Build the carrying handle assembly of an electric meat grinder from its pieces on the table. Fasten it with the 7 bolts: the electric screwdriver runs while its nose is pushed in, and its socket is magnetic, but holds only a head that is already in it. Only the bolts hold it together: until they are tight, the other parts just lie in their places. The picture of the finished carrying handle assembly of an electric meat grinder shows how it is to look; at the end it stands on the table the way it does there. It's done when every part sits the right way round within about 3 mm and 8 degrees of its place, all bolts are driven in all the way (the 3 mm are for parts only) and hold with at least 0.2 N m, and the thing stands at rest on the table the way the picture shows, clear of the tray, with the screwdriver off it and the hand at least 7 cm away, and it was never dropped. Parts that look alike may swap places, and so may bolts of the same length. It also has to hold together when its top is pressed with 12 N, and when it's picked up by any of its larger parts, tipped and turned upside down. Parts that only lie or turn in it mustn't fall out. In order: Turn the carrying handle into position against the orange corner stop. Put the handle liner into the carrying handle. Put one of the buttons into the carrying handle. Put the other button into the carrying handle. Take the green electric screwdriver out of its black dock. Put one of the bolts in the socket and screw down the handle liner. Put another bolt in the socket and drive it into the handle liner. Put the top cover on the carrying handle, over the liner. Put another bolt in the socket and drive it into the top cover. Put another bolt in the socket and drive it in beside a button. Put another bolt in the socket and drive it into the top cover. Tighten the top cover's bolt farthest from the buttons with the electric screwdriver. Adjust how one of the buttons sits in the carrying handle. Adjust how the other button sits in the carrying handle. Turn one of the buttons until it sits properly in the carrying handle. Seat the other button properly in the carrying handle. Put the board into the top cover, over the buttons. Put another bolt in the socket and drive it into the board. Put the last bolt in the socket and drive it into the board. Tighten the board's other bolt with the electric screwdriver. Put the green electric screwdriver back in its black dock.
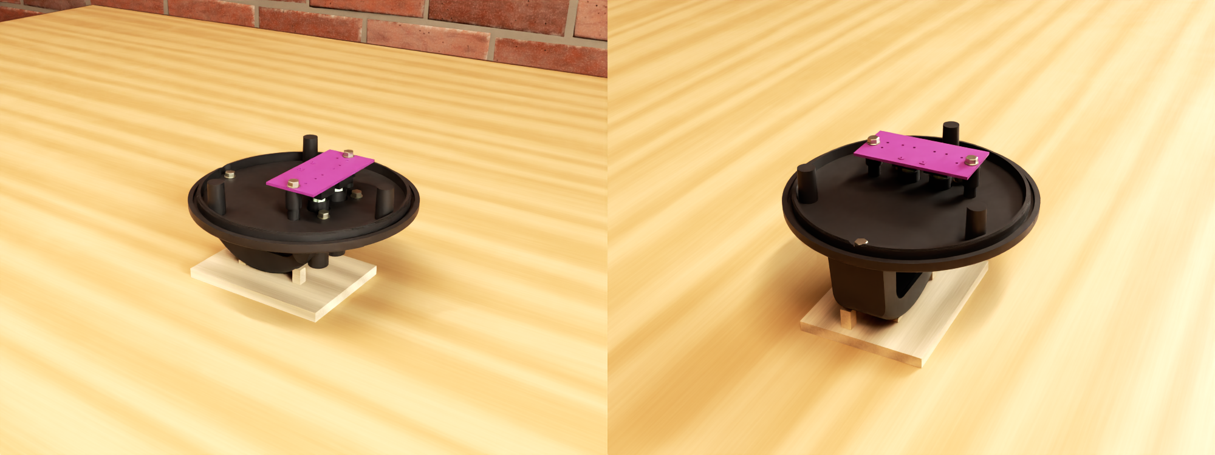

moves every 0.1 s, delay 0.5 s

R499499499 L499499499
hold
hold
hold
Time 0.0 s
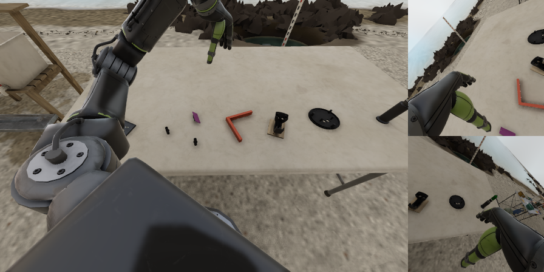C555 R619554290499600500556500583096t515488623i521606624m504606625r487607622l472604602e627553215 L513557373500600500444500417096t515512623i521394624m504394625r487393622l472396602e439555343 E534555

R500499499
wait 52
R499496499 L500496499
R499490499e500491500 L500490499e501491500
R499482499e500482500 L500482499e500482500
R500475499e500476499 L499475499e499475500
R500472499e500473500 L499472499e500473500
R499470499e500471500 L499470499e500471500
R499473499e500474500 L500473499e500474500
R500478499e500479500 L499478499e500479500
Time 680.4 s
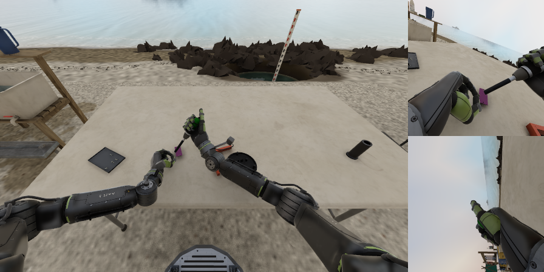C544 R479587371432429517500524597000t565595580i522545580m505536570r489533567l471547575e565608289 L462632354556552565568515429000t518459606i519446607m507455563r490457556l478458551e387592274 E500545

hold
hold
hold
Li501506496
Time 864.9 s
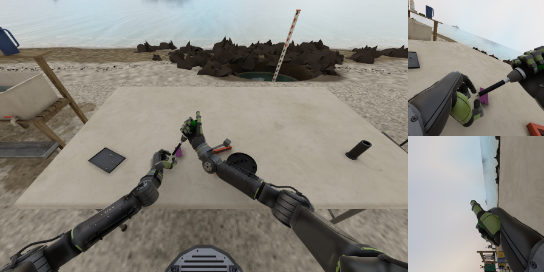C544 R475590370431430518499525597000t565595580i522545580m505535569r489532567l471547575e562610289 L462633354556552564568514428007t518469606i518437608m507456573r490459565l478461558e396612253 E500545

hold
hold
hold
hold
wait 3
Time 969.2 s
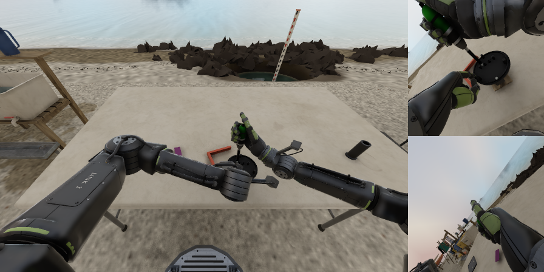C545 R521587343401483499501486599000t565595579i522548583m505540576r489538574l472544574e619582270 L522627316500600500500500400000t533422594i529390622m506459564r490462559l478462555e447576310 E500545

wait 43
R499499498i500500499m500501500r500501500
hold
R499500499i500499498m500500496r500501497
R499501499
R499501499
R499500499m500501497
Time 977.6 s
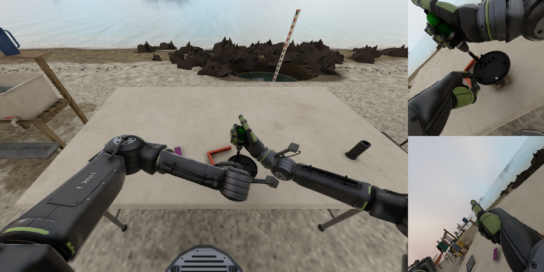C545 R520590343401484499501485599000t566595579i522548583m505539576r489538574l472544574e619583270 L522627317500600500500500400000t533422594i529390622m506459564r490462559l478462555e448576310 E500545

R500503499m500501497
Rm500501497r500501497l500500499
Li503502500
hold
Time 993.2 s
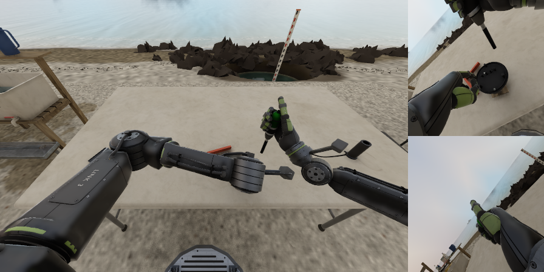C544 R541568345407480532536481592000t566595579i522547583m505538574r489537573l472543574e626572254 L524614318500600500499500400000t533424597i528389621m506459564r490462559l478462555e450571313 E500545

Li499500500r500499501l500499501
Ll500499501
hold
Lt501497501i500506502l500500501
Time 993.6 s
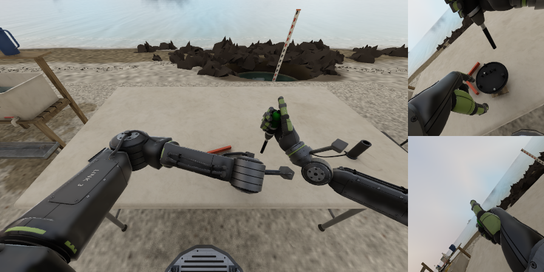C544 R541568345407480532536481592000t566595579i522547583m505538574r489537573l472543574e626572254 L524614318500600500499500400056t520497627i517394624m507458572r490461565l479461558e450571313 E500545

L496497499500499500500t501489501i500517499e498493502
L491495500500497499500t500489501i500516499e496489503
L481495503501491499500t500488499i500512494e489485504
L469499506500485499500t500491495i501513484e483482505
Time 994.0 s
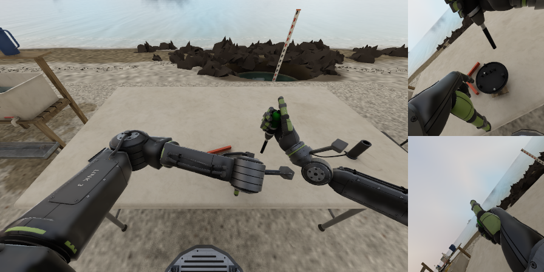C544 R541568345407480532536481592000t566595579i522547583m505538574r489537573l472543574e626572254 L524614318500600500499500400071t515512623i515394624m506457574r490460566l479461559e450571313 E500545

L459502509500480499500t500489488i501511485e476477505
L453505509500478499500t500488484i501509490e473475503
L451505510501477498500t501489487i501509497e472472502
L451507511501477498500t501488493i501512500e471482499
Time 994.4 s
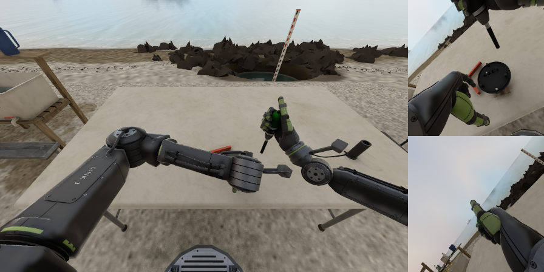C545 R543570343407480532535481592000t566595579i522547583m505538574r489537573l472543574e629573253 L523615317501600500506500400050t515500624i515412622m506457574r490460566l479461560e450569312 E500545

L451507510500476499500t501490498i501512500e472486497
L452505510501476499500t501489499i501505500e475479496
Re501503500 L452509510501477499500i501506500e475486495
L453507510501477499500t501495500
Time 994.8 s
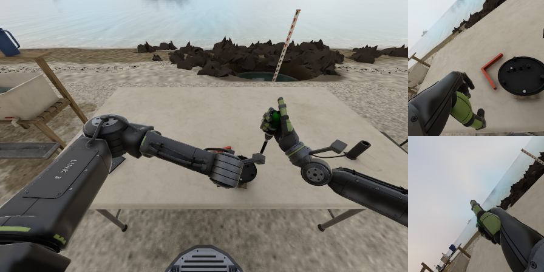C545 R543570343407480532535481592000t566595579i522547583m505538574r489537573l472543574e629574253 L504618321503600502537500407028t516484609i517427608m506457574r490460566l479461560e438559314 E500545

R499500498 L453507508501477499500t500494500
L452503510501477499500t500501499i501504498r500500499l500500499
L451506510501477500500t500495496i501508495m500500497r500500497l500500497e470503488
L451507510502476500500t501492495i502511494l501500497
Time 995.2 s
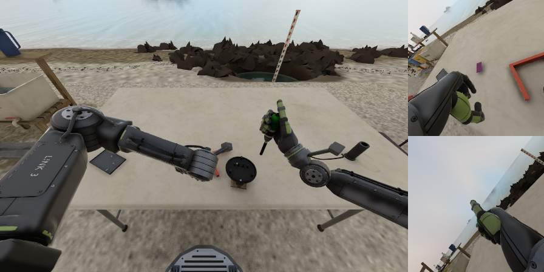C545 R542570343407480532535481592000t566595579i522547583m505538574r489537573l472543574e627573253 L482621326505600505567500425010t517472607i518437608m506457574r490460566l479461560e424552311 E500545

L452508509502477500500t501492497i501507497m500500497r500500497l501499497
L452508509502477500500t500504503i499493504m500500503r500500502l500500502e475504485
Re500500501 L451507509502477500500t499504504m500500502r500500502l500500502
L451505511502477500500m500500502e479501486
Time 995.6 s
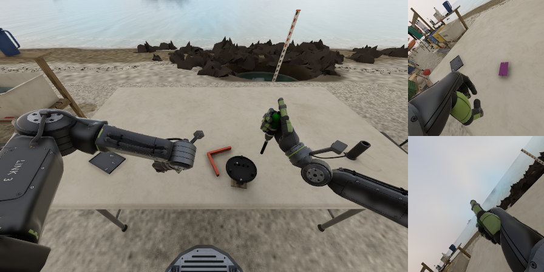C545 R543571343407480532535481592000t566595579i522547583m505538574r489537573l472543574e629574253 L463624331504600507588500453003t518468605i519443606m506457573r490460565l478461559e412555307 E500545

L452506510501477500500m500500501r500500501l500500501
L452504512502477500500
L452509510502477501500
L453509510502476501500
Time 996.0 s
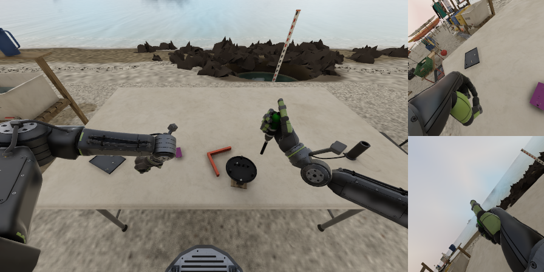C545 R544571343407480532535481592000t566595579i522547583m505538574r489537573l472543574e629574253 L442628335501599511599500486001t518466606i519443607m506457573r490460565l479461558e400558300 E500545

L453507510502476501500e493502493
L452506509502477501500
L455506508502479501500
L460508506502481501500
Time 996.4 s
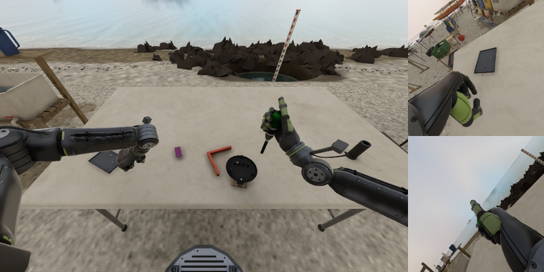C545 R544570343407480532535481592000t566595579i522547583m505538574r489537573l472543574e629574253 L422630340497599513598500521002t517466607i519440608m506457574r490460566l479461559e393558294 E500545

L472507505501486501500
L484506502501492501500
L494504500
hold
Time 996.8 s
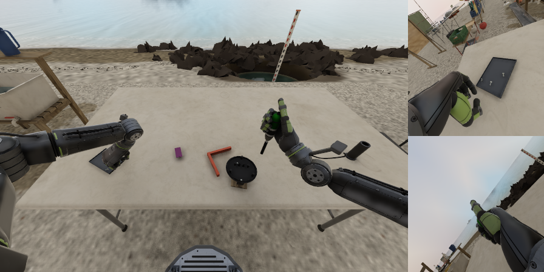C545 R544571343407480532535481592000t566595579i522547583m505538574r489537573l472543574e629574253 L401635344491599513585500553002t517466607i519440608m506457574r490460566l479461559e391561292 E500545

L500499499500500500500
hold
hold
hold
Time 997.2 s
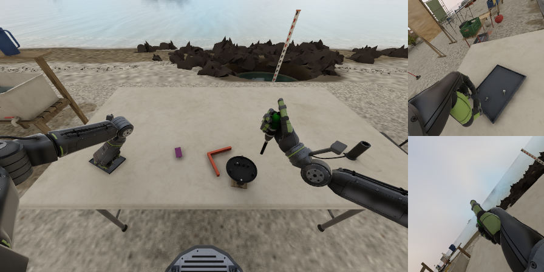C545 R544571343407480532535481592000t566595579i522547583m505538574r489537573l472543574e629574253 L393638346488598513577501564002t517466607i519440608m506457574r490460566l479461559e391563292 E500545

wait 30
L500500500
L498506503500497500500
L497512506500495500500
L498516506500495500500
L498516505501495500500
L498513503
L499508500
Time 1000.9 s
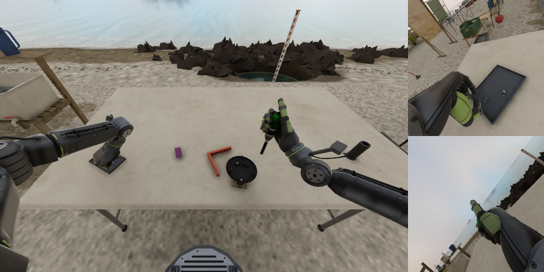C545 R544571343407480532535481592000t566595579i522547583m505538574r489537573l472543574e629574253 L393638346488598513576501565002t517466607i519440608m506457574r490460566l479461559e392564292 E500545

L500505499500500500500
L500504499
hold
Li499500500
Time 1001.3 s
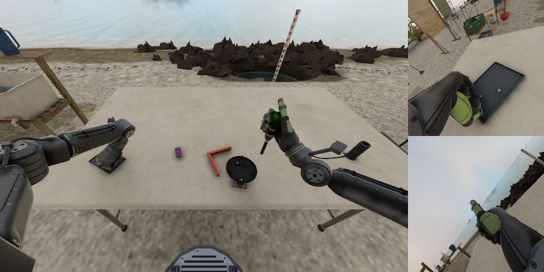C545 R544571343407480532535482592000t566595579i522547583m505538574r489537573l472543574e629574253 L392646349487598512571500570002t517466607i519440608m506457574r490460566l479461559e397568295 E500545

hold
Lt500501501
Li499500501
Lt500501502
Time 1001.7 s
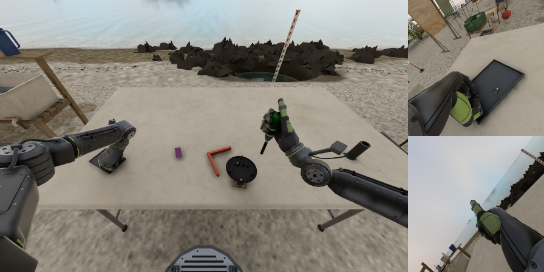C545 R544571343407480532535481592000t566595579i522547583m505538574r489537573l472543574e629574253 L392647349487598512571500571002t517465606i519440607m506457574r490460566l479461559e397569296 E500545

L499502498
L499501498
Li499499501
hold
Lt500502502
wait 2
Lt500501500i500501500
Lt500498499i500503499m500500499r500500499l500500499
Lt501495498i501505498m500500497r500500497l501500497
Lt501494498i501506498m500500497
Li501504498m500500497r500500497l501499497
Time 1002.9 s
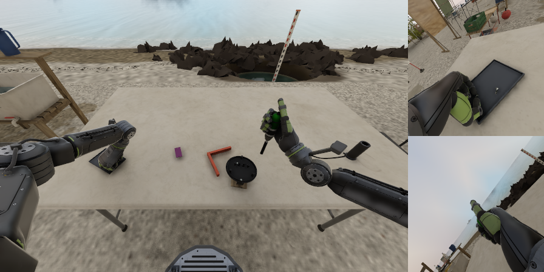C545 R544571343407480532535481592000t566595579i522547583m505538574r489537573l472543574e629574253 L391647349487598512571500570001t518465606i518441608m506457574r490460566l479461559e397569296 E500545

Lt500497499i500503499m500500497r500500497l500500498
L500499499m500500497l500500498
Lt500497499m500500497r500500497l500500498
Li501503499m500500497l500499498
Lt500497499i501504499m500500497r500499497l500499498
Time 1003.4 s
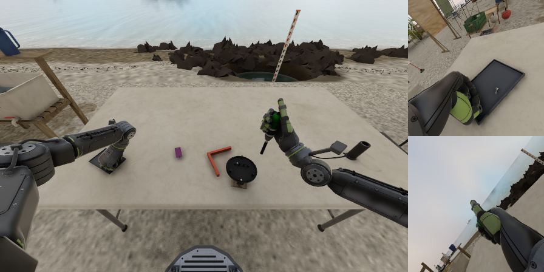C545 R544571343407480532535481592000t566595579i522547583m505538574r489537573l472543574e629574253 L391647349487598512571500570000t518460604i519446606m506457570r490460563l479461556e397569295 E500545

Lm500500497l500499498
Lt500496499m500499498
Lr499499499l500499499
L500498500i500504498m500499499r499499499l500499499
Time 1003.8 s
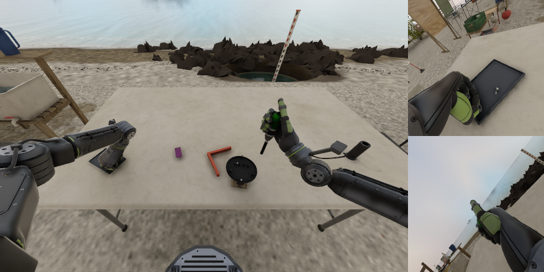C545 R544571343407480532535481592000t566595579i522547583m505538574r489537573l472543574e629574253 L392647349487598512571500570000t518460604i519446606m506457567r491460559l479460554e397569295 E500545

L500495500m500499499
L501493500t500496498r500499499
L500492499i501505498
L500491499r500499499
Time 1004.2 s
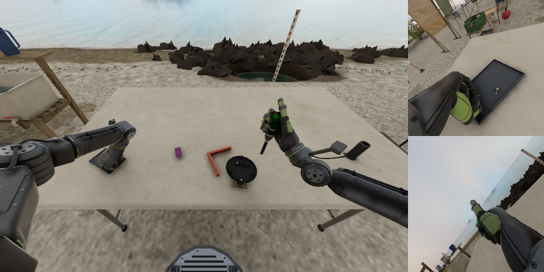C545 R544571343407480532535481592000t566595579i522547583m505538574r489537573l472543574e629574253 L392647349487598512571500570000t518459605i520446607m506456564r490459557l478459552e397569295 E500545

L499493499
L500496499
L500498499t501495497
hold
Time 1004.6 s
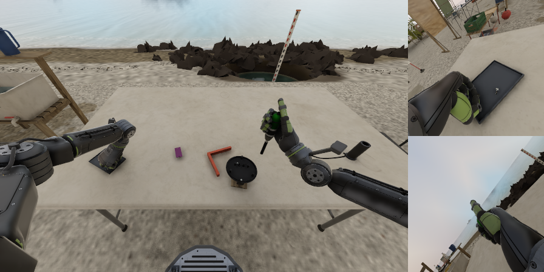C545 R544571343407480532535481592000t566595579i522547583m505538574r489537573l472543574e629574253 L392645349487598512571500570000t518459605i519447607m506455563r490458556l478458551e397568295 E500545

hold
hold
hold
hold
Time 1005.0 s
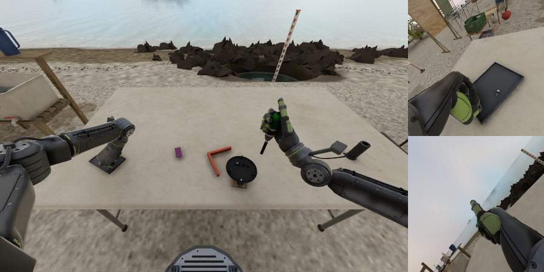C545 R544571343407480532535481592000t566595579i522547583m505538574r489537573l472543574e629574253 L392643349487598512571500570000t518460605i519447607m506455563r490457556l478458551e396567295 E500545

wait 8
Lt501495498
hold
hold
Li501505497
hold
hold
hold
